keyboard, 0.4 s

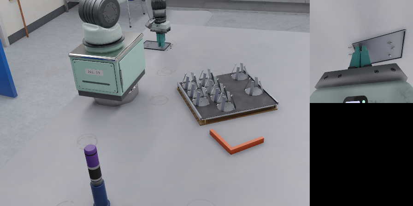R -23 784 1854, 0 100 0, -87 0 49, 6. Camera 812, -4 52 85, 100 7 0

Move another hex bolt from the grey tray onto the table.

> d1 r2 w1 q1 x6
